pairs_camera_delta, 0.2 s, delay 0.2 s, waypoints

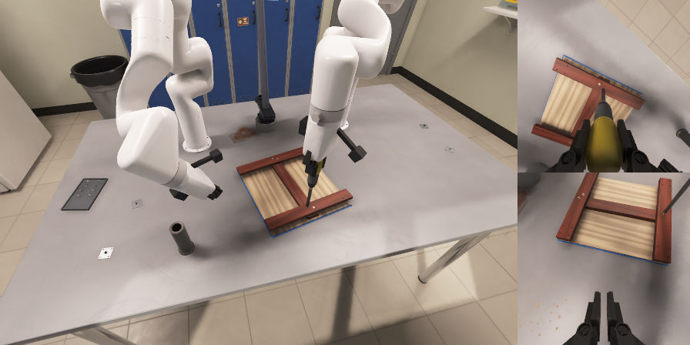R -136 53 702, 46 34 82, 61 55 -57, 8. L 152 -24 631, 2 71 70, -64 55 -54, 34. Camera 658, -2 -71 -71

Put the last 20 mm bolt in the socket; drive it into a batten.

R: rotation rx=+0.1 ry=+0.0 rz=+0.0 grip=+1 | L: position x=+2 y=+0 z=+0 rotation rx=+0.0 ry=-0.6 rz=+0.2 grip=-34
